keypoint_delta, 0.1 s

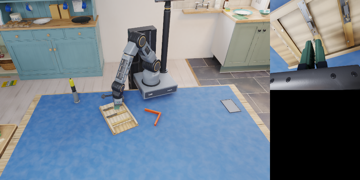R -161 993 1084, -13 99 -3, -23 0 97, 6. Base. Camera 1085, -2 61 79, 100 3 0

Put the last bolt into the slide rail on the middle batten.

R513508504487498503488498491
